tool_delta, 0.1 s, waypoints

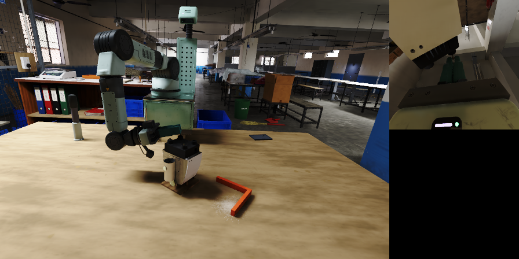R -51 223 653, 97 -24 -10, 10 -2 99, 6. Camera 413, 1 32 95, 100 -4 0

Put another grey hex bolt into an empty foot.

R501500499500500501497
